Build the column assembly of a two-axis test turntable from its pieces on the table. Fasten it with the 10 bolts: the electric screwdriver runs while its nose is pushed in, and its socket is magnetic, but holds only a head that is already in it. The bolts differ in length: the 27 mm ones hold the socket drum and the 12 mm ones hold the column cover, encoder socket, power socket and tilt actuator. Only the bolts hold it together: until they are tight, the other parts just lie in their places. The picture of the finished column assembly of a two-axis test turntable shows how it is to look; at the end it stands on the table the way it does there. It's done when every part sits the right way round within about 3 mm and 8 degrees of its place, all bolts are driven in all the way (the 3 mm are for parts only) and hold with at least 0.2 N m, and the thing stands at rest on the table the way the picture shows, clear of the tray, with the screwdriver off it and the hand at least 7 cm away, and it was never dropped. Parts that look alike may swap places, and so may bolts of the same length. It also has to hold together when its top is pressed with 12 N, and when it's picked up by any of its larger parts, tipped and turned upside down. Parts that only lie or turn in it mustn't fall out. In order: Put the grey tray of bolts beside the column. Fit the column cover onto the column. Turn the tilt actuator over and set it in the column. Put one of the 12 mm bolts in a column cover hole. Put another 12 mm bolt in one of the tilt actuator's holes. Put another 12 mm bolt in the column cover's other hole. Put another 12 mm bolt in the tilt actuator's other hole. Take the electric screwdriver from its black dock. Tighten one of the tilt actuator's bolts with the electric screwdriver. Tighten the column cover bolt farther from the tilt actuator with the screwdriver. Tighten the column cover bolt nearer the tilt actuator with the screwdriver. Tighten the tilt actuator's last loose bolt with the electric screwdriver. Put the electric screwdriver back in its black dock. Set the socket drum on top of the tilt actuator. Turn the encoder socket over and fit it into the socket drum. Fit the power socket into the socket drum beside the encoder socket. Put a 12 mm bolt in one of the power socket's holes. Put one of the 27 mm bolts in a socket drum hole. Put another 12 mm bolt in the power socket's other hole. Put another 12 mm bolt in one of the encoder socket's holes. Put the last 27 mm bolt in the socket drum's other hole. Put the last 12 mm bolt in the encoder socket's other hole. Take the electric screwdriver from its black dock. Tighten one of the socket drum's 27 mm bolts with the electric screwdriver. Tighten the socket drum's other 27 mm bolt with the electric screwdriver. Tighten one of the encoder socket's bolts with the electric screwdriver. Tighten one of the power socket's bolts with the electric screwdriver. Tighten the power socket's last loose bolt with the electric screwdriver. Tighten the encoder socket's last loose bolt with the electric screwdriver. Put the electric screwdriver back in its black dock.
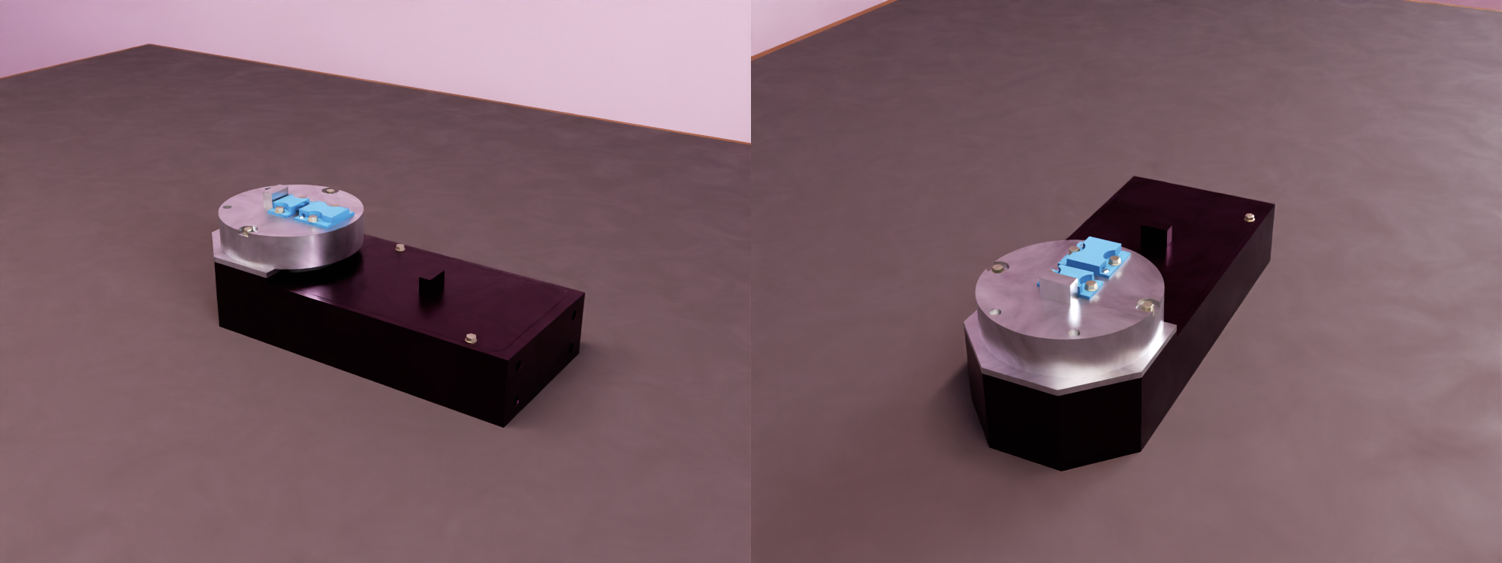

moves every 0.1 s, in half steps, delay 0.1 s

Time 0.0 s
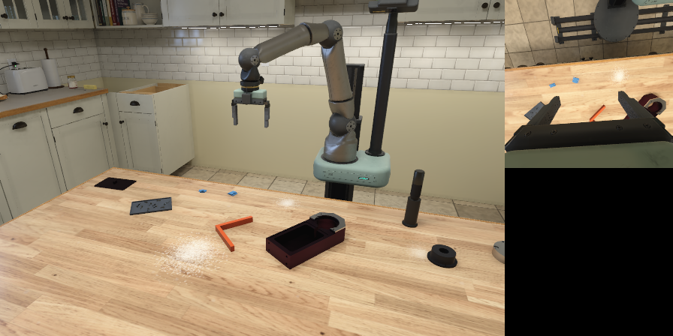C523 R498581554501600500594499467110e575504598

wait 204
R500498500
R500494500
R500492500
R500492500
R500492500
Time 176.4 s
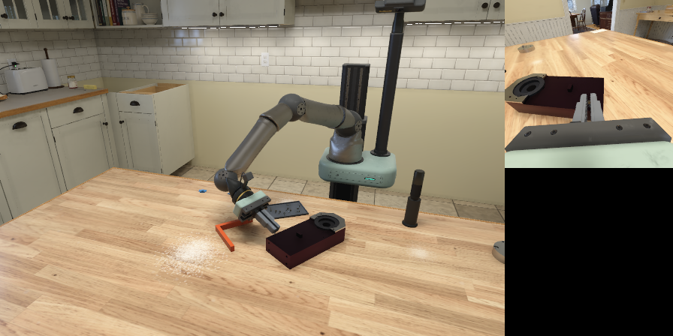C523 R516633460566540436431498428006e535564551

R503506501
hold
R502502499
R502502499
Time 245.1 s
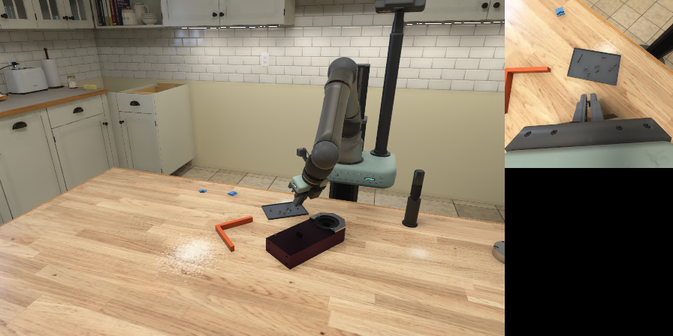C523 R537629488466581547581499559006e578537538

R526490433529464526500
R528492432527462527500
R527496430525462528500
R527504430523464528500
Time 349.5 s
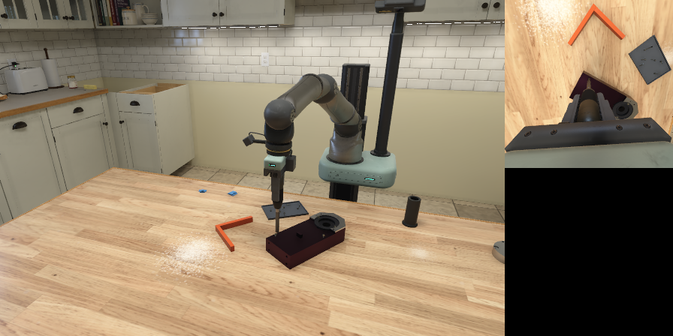C523 R516607460499600501533499594030e559546540

hold
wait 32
R499500503
R496504505
R493504504
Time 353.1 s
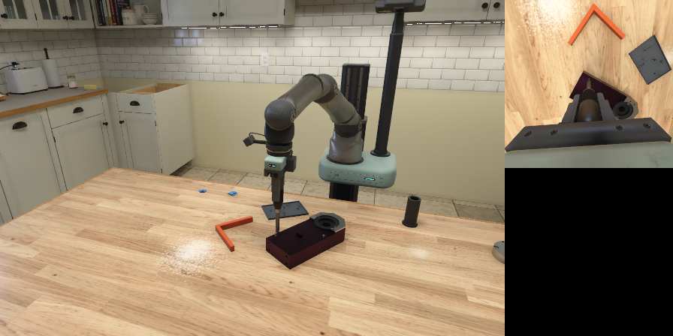C523 R516607461499600501533500594030e559546540

R493504504
R495504503
hold
R500502500
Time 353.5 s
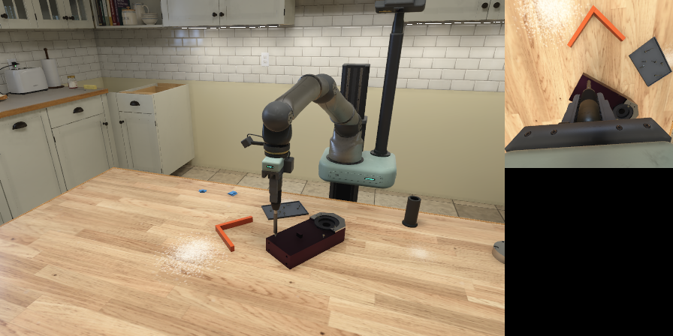C523 R515608461499600501533499594030e559547541

R501502502
R500502500
hold
R502500499
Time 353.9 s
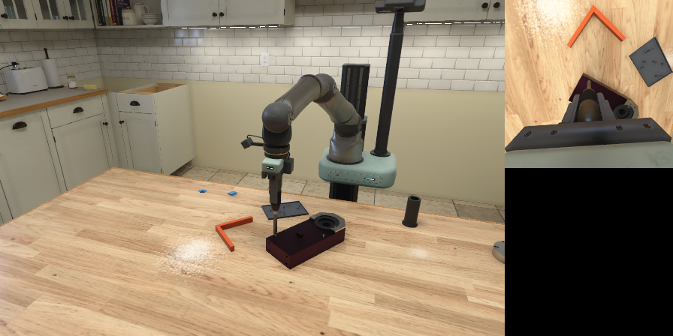C523 R515609461499600501533499594030e559547541

R502500499
hold
hold
hold
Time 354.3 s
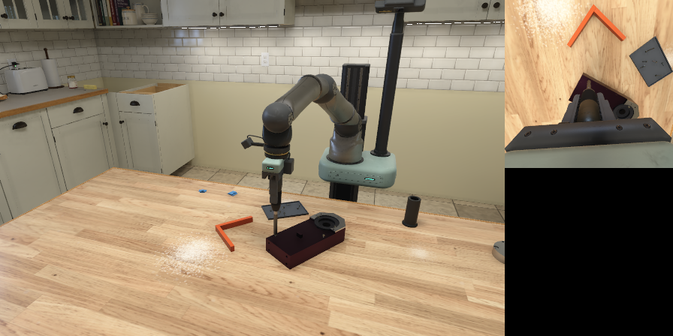C523 R515609461499600501533499594030e559547541

hold
hold
hold
hold
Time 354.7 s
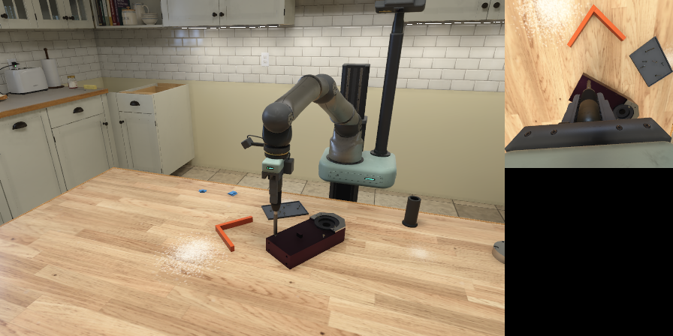C523 R515609461499600501533499594030e559546541

hold
hold
hold
hold
